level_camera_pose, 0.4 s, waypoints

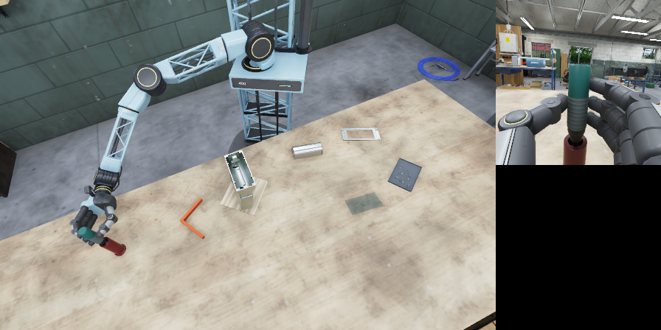R -631 790 282, 25 -15 -96, -97 -1 -25, 25, tips 0 -25 175, 30 23 178, 0 23 178, -30 22 178. Base. Camera 970, -8 82 56, 100 10 0
R342698320525485404403499475025t500500500i500500500m500500500r500500500 B500500500

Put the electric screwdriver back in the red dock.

R342699321525485404403499475010t500523491i500489497m500486495r500488496
